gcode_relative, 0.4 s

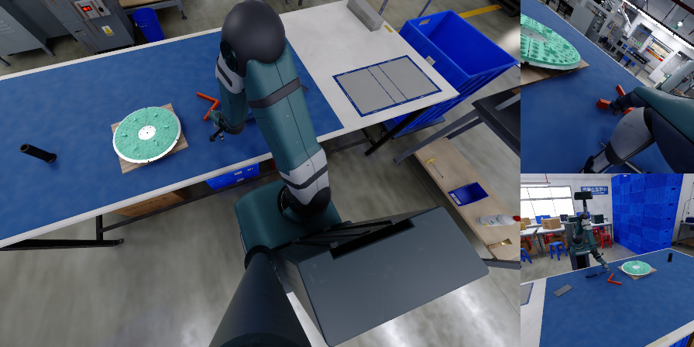R 529 189 31, 17 18 -97, 96 18 21, 96, tips 15 -11 123, 21 106 124, 4 105 125. Base. Camera -7 155 715, 34 -12 -93, -33 -95 0

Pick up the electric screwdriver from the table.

G91 G1 X1.5 Y-11.1 Z23.5 A-0.8 B0.9 C-0.4 S70.2
M100 (thumb) 0.2 17.6 1.1
M100 (index) -0.3 -16.5 1.1
M100 (middle) 0.2 -19.4 -0.1
